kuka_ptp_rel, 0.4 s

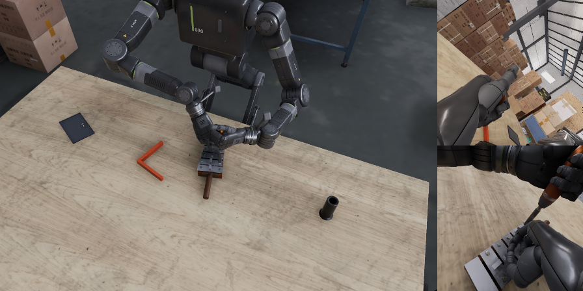R joints 75 9 -101 97 -132 45 -118, 373 160 54, -18 18 -97, 69 72 0, 0, tips 18 40 105, 20 50 107, 7 45 64, -10 42 57, -22 41 52. L joints 7 30 -2 101 124 -48 8, 451 161 225, -8 -98 16, -99 6 -10, 0, tips 69 -94 79, 22 -33 69, 5 -29 61, -12 -28 58, -29 -50 72. Torso joints 283. Base. Camera 1167 517 1083, -58 -25 -77, -40 91 1

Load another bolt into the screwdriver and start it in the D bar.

L: PTP_REL {A1 -0.38, A2 -0.04, A3 0.19, A4 0.20, A5 0.03, A6 -0.08, A7 -0.13}
